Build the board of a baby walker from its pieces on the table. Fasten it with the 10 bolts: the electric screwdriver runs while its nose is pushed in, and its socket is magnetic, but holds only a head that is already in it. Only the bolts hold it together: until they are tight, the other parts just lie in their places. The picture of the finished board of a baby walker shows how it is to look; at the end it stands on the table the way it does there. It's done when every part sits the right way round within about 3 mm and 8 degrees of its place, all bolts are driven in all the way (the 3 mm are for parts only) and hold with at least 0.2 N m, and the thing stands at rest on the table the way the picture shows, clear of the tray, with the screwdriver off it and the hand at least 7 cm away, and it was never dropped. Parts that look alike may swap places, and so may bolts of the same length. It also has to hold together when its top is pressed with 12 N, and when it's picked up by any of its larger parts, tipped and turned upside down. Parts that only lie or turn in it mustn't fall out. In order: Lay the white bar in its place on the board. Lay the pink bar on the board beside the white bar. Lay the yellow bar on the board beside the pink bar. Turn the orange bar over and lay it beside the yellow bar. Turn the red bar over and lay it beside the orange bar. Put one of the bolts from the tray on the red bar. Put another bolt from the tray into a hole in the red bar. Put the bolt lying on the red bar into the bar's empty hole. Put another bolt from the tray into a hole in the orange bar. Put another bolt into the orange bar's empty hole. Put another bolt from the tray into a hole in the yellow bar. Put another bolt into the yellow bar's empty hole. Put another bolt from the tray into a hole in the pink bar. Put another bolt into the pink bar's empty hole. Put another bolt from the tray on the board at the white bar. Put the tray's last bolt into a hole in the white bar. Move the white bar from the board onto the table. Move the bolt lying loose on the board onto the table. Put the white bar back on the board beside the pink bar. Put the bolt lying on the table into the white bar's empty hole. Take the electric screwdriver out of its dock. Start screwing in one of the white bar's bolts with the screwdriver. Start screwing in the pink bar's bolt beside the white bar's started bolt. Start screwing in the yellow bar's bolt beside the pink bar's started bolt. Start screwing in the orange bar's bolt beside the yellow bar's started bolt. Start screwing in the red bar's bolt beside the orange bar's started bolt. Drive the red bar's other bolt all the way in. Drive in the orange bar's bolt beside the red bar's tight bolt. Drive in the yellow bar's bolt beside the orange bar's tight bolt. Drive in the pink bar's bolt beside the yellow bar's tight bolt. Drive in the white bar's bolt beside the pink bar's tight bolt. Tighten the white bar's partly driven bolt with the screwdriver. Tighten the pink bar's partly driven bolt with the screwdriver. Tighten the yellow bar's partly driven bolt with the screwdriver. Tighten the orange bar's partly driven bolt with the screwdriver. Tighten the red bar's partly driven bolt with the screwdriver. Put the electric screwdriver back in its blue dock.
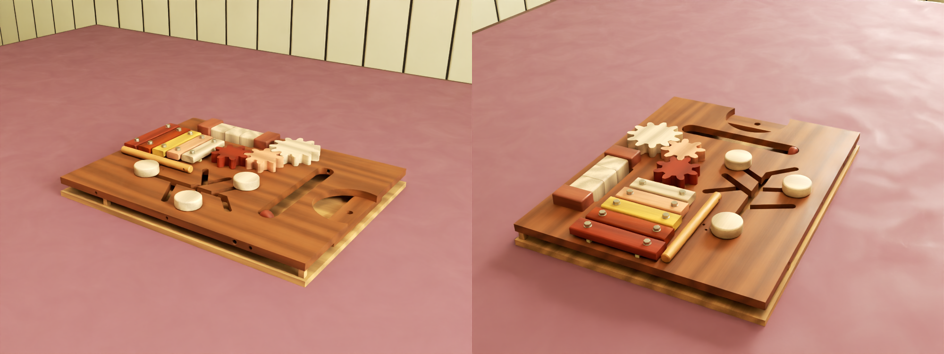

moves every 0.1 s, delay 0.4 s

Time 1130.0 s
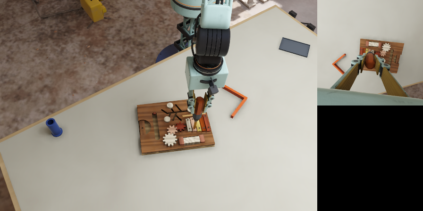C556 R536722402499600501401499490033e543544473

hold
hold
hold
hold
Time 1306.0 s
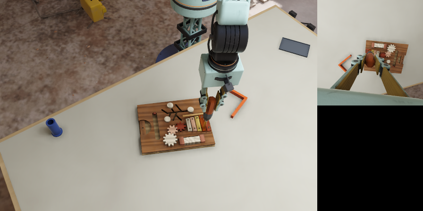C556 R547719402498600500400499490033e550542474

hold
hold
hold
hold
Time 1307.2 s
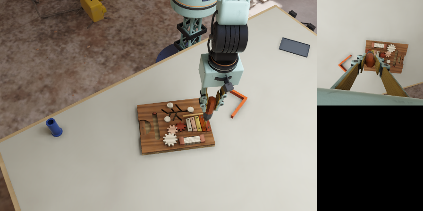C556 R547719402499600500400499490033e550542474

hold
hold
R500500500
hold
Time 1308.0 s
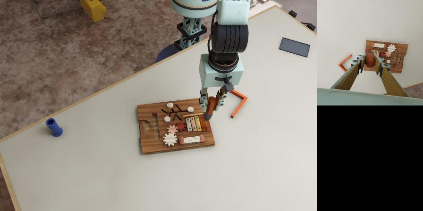C556 R547719402499600500400499490033e550542474

R500500500
hold
hold
hold
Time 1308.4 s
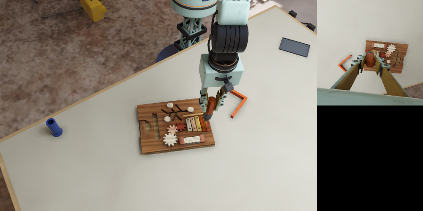C556 R547719402499600500400499490033e550542474

hold
hold
hold
hold
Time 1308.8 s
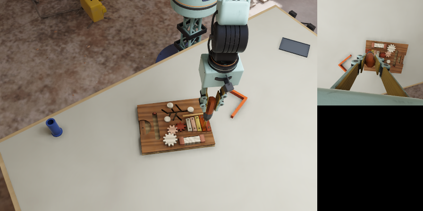C556 R547719402499600500400499490033e550542474

hold
hold
hold
hold
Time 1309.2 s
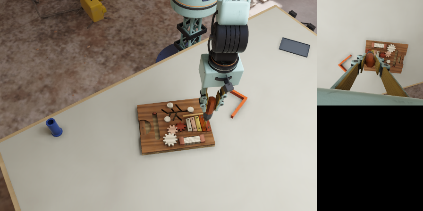C556 R547719402499600500400499490033e550542474

hold
hold
hold
hold
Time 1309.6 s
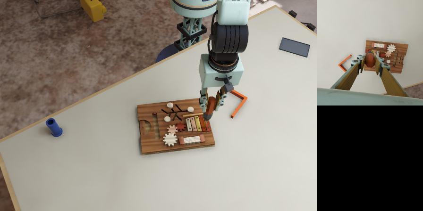C556 R547719402499600500400499490033e550542474

hold
R500501500
R500502500
hold
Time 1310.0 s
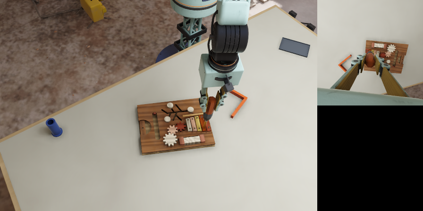C556 R547719402498600500400499490033e550542474

R500502500
R500502500
R500503500
hold
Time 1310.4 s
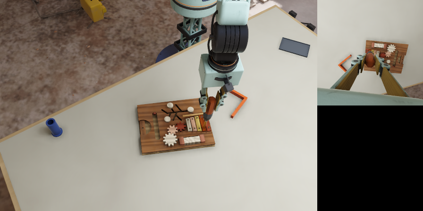C556 R547720402499600500400499490033e550542474

hold
hold
R500503500
hold
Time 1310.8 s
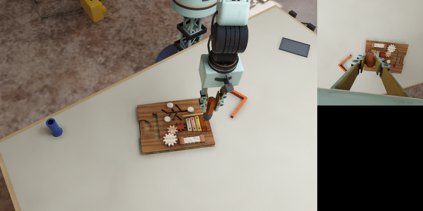C556 R547720402499600500400499490033e550542473

hold
hold
R501503501
hold
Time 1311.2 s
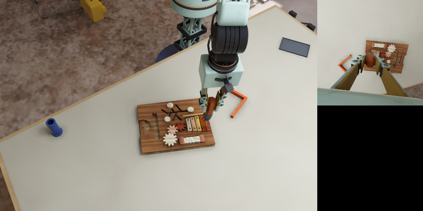C556 R547720402499600500400499490033e550542473

hold
R500503500
R500505500
R500503500
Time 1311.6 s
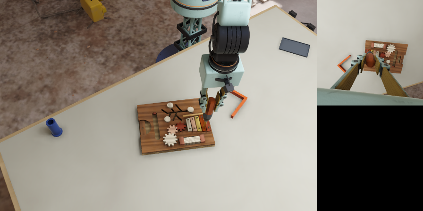C556 R547720402497600500401497490033e551542473

hold
hold
hold
hold
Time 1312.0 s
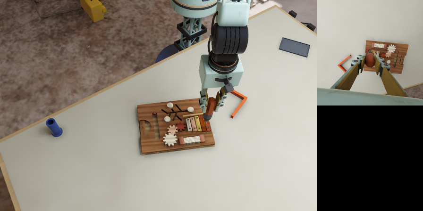C556 R547721402499600500401499490033e550543473

hold
hold
hold
R499503501
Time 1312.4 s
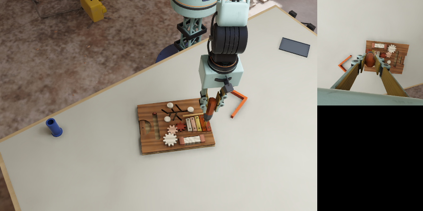C556 R547721402499600500400499490033e550543473

hold
hold
hold
hold
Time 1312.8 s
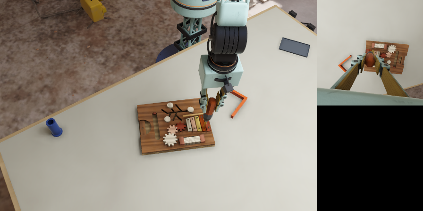C556 R547721402499600500400499490033e550543473

hold
R499501501
R499499501
hold
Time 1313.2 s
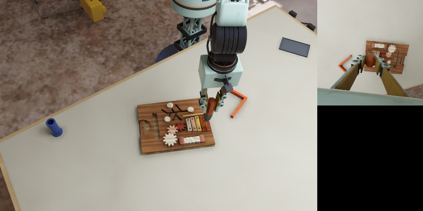C556 R547721402499600500400499490033e550543473

R500500501
hold
hold
hold
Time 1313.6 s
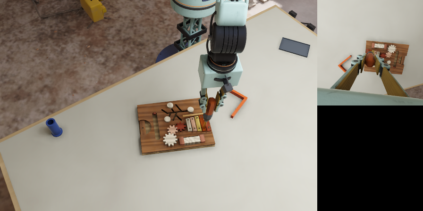C556 R547720402499600499400499490033e550542474

R500500500
hold
hold
R500499500
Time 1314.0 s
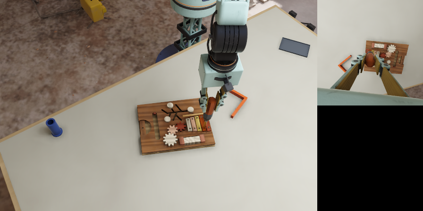C556 R547720402499600499400499490033e550542474

hold
hold
R500500500
hold
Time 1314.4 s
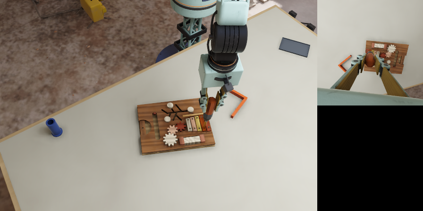C556 R547720402499600500400499490033e550542474

hold
hold
hold
hold
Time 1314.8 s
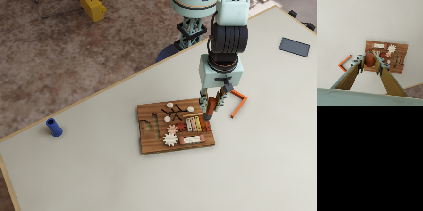C556 R547720402499600500400499490033e550542474

hold
hold
hold
hold
